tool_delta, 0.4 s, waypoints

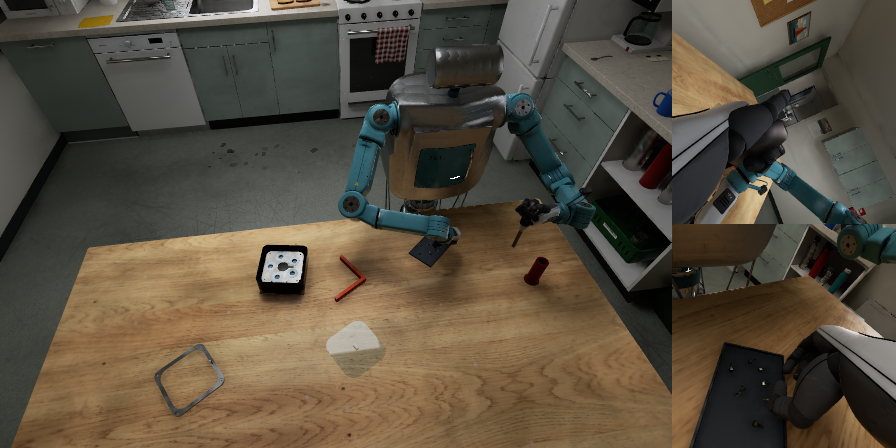R 358 1115 884, -14 98 17, 92 7 38, 5, tips 17 33 106, 18 62 108, 6 44 74. L 498 805 810, -79 -32 52, 58 -12 81, 0, tips 65 -96 78, 20 -30 72, 5 -30 63. Base. Camera 1902, -2 75 67, 100 3 0

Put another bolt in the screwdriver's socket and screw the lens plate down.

R503499511500499500501t500500499i500500500m500499500 L500500500500500500500t500501501i501498493m501496495 B500500500
